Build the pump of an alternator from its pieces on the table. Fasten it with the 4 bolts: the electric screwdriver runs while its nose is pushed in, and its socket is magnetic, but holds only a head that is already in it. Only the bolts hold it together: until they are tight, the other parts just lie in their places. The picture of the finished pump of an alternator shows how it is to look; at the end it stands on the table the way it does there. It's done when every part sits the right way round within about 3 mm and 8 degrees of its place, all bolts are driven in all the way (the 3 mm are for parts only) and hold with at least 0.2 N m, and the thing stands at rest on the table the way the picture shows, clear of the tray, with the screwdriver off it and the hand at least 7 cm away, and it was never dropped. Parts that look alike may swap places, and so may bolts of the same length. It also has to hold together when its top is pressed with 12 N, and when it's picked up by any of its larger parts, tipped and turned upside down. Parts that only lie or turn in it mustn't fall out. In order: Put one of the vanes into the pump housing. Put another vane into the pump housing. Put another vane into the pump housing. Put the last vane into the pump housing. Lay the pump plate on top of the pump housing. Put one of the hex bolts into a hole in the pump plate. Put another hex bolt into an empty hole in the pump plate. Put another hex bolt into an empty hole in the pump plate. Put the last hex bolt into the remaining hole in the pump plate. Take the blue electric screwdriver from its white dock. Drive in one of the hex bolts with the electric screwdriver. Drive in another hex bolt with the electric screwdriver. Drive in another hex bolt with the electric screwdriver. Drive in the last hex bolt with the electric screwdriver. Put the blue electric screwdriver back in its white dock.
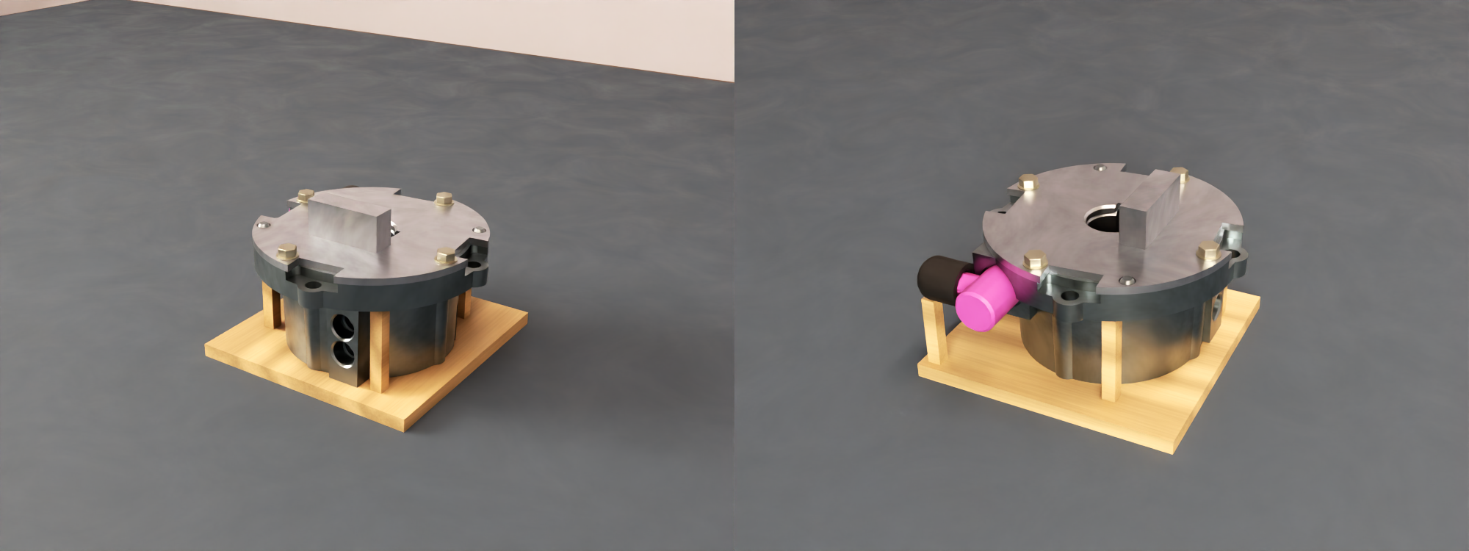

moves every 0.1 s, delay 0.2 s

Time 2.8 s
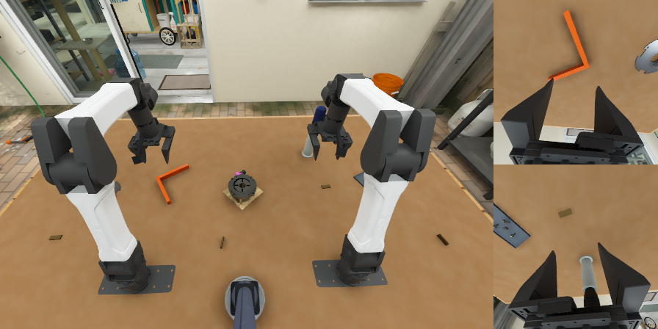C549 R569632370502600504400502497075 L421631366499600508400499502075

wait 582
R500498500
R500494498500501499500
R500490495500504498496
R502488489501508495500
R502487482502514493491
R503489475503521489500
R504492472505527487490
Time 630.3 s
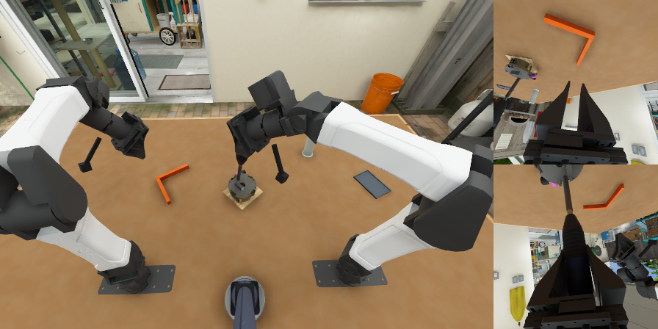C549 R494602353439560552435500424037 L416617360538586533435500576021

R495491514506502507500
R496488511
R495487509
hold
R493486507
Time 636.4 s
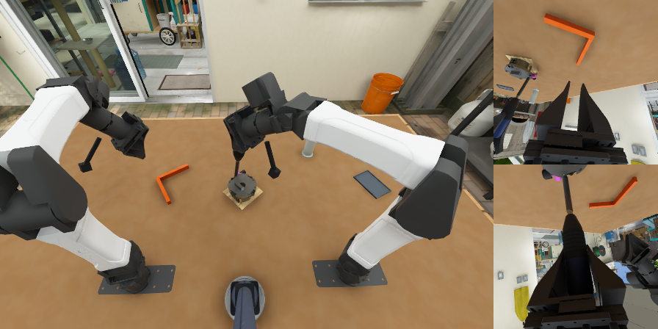C549 R491606360443564551433500426037 L416617360538586533435500576021

R494507506491500493500
R498508501493500494500
R502509497
R506510495496501496500
R506511494495501496500
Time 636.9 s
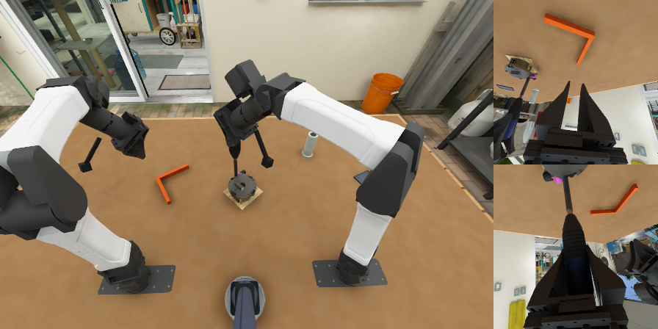C549 R488606363449573546432500426037 L416617360538586533435500576021

R507511494
R507512494
R507512493
R507512493
hold
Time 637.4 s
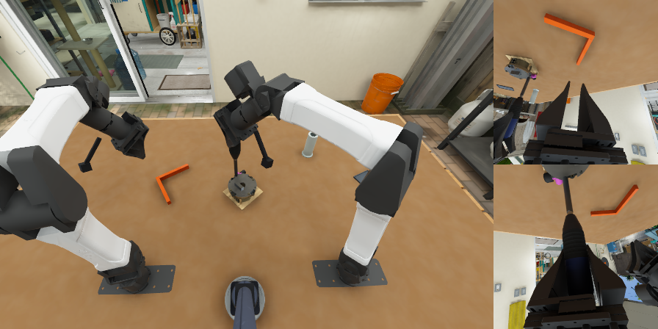C549 R488607363449573546432499426037 L416617360538586533435500576021

R507511493
hold
R507511493
hold
R507512493
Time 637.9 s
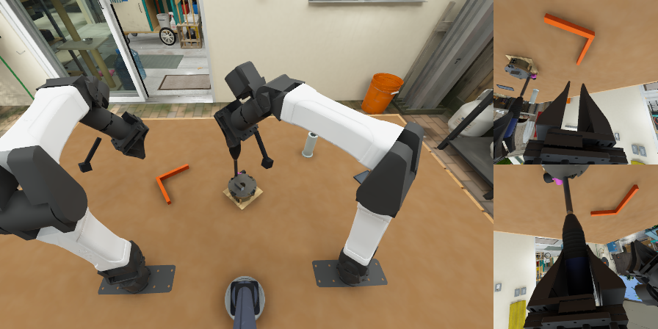C549 R488607363449573546432499426037 L416617360538586533435500576021

hold
hold
R506511493
R506512493
hold
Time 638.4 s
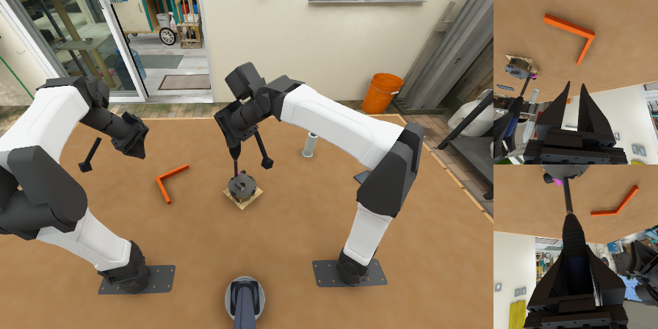C549 R488607363449573546432499426037 L416617360538586533435500576021

hold
R507512493
R507513493
hold
hold
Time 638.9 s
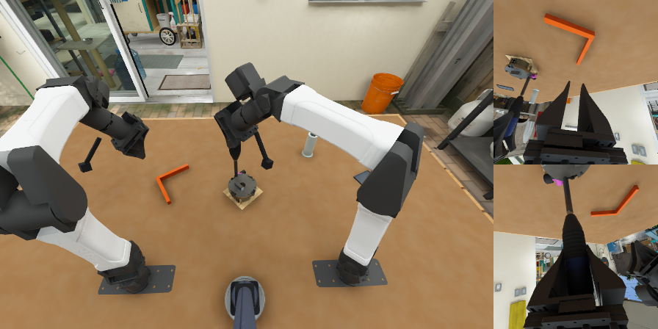C549 R488608363449573546432499426037 L416617360538586533435500576021

hold
R506513493
hold
hold
hold
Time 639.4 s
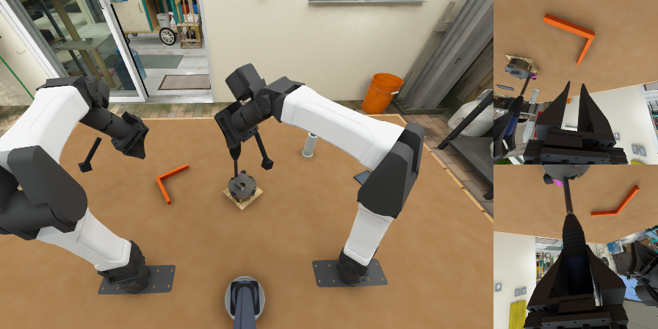C549 R488608363449573546432499426037 L416617360538586533435500576021

R507513493
R507513493494500495500
R507514493
hold
hold
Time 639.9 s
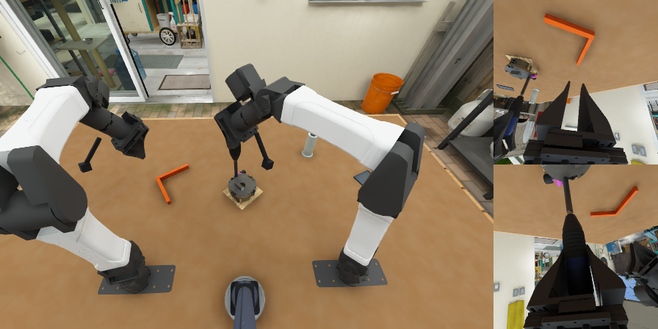C549 R488608363449573546433500426037 L416617360538586533435500576021

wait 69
R507512494495501496500
R501502498499501500500
R496493503502501503500
R496490505503501504500
R495490505503501503500
R495490506
R497488508
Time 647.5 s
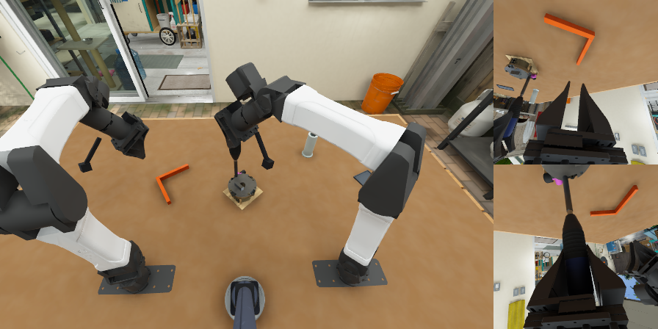C549 R488607363448572546433500426037 L416617360538586533435500576021

R499483508504502502500
R503477509504503503500
R512475512504505503500
R522474515504507503500
R533476517505510503500
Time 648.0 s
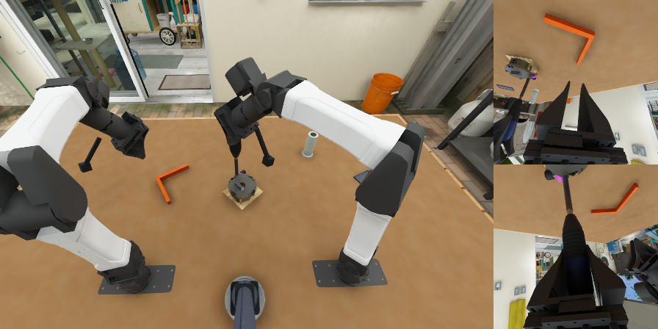C549 R489603364450573547432500427037 L416617360538586533435500576021

R541478520505512503500
R547482523505514503500
R550484525505515503500
R552483525506516503500
R551482525507516503500
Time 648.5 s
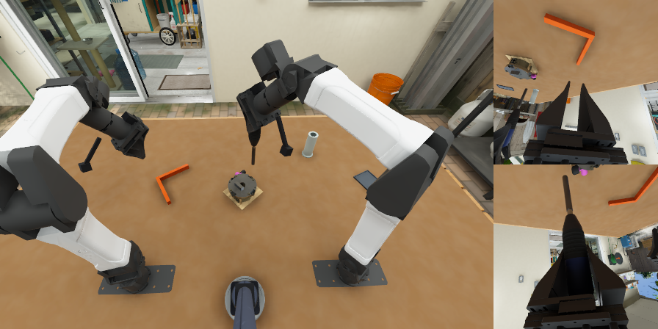C549 R508597371458572556420501440037 L416617360538586533435500576021

R551481525507516503500
R551480525507517503500
R552481526507517502500
R551481526507516502500
R547481524507515502500
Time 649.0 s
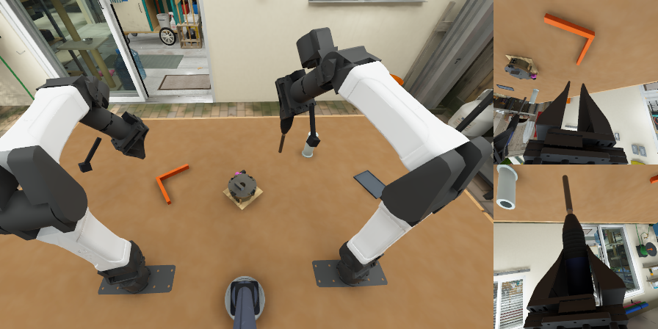C549 R534592381474569568407501463037 L416617360538586533435500576021

R540481522507513502500
R530484519506510501500
R521486515506506501500
R511489511506503501500
hold
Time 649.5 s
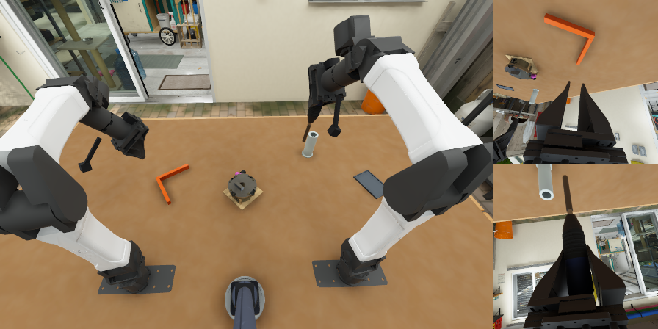C549 R554588388488566574401501483037 L416617360538586533435500576021

hold
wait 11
R499489510
R501489514506500501500
R504490519506501502500
R508492524505503502500
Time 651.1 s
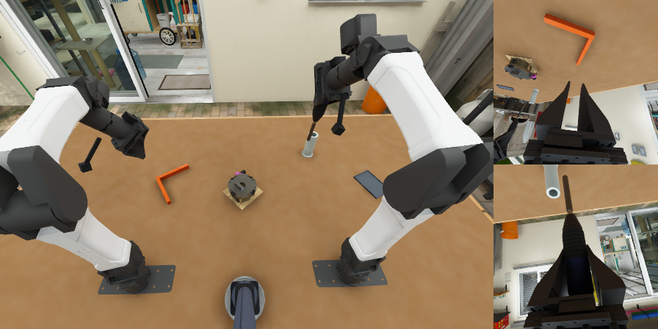C549 R556588388489566574401501485037 L416617360538586533435500576021

R513493528505504501500
R516493531506505501500
R516494531506504501500
R513495530507503502500
R509497526507502501500
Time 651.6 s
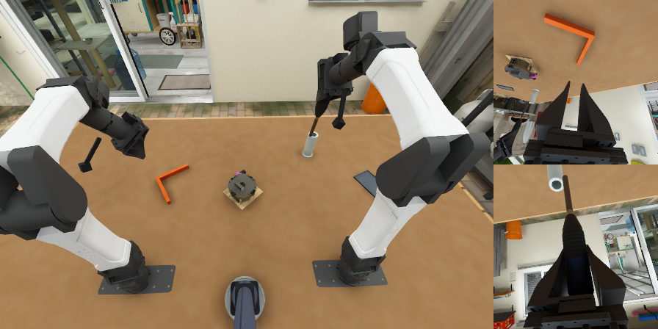C549 R561589396493566574400500491037 L416617360538586533435500576021

R505501520506501501500
R502504517505501501500
R500508515504500500500
R499512515503500500500
R498515514503500500500
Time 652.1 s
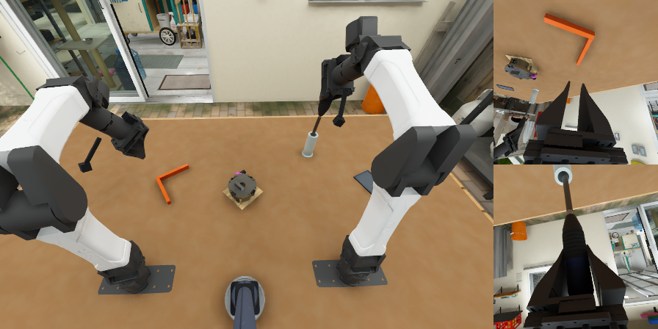C549 R565593402495567574400499494037 L416617360538586533435500576021

R498518514503500500500
R499521514503500500500
R499520514
R499519513504500500500
R499515512
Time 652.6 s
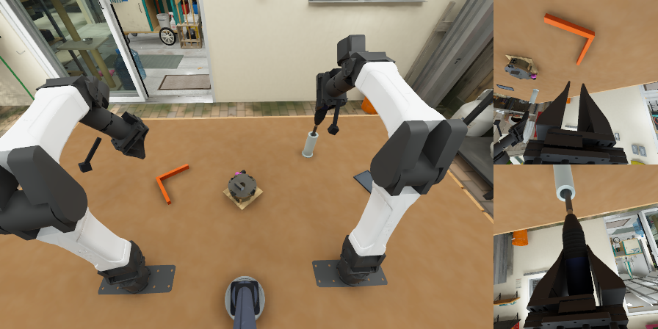C549 R565606404495571571400499494037 L416617360538586533435500576021

R499512511
R500508510
R500503509
R500498510
R500495511
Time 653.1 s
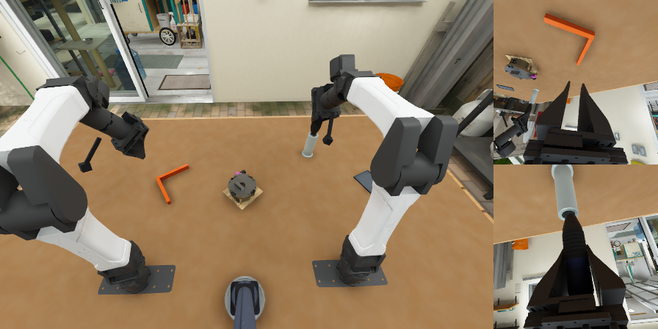C549 R564617405495572569400499493037 L416617360538586533435500576021

R500500506503500500500
R501508498498500500500
R500511496496500500500
R500511496
hold
hold
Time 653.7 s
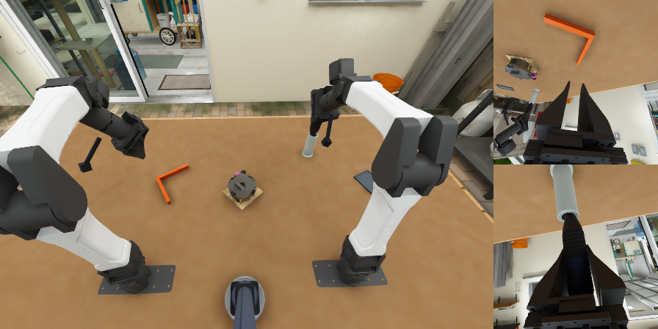C549 R564618406495570571400499493037 L416617360538586533435500576021

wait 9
R500509496496500500515
R500507495497500500509
R500504492498500500511
R500501487
R501498481499500500514
R502495474
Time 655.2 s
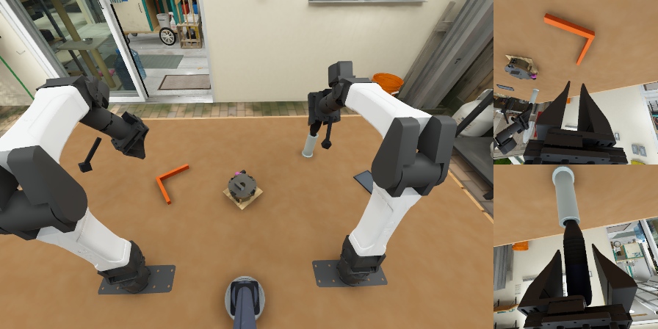C549 R565620403495572569400499493062 L416617360538586533435500576021

R502494470500500500504
R502495467
R502497470
R501498477
R501499485
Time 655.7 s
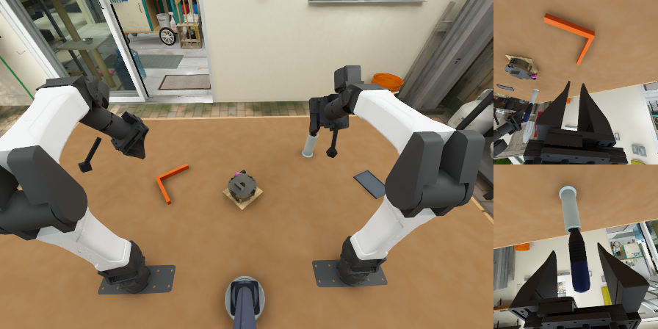C549 R565618391495572569400499493073 L416617360538586533435500576021

R501500491
hold
hold
hold
hold
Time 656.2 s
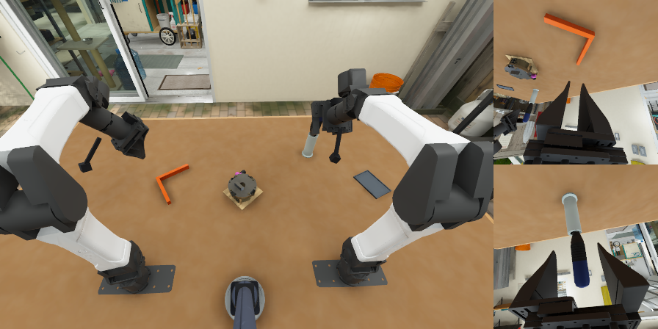C549 R565617387495572569400499493073 L416617360538586533435500576021

hold
hold
hold
hold
hold
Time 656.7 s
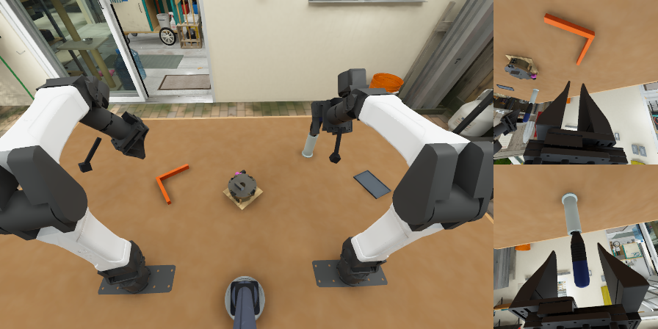C549 R566617387495572569400499493073 L416617360538586533435500576021

hold
hold
hold
hold
hold
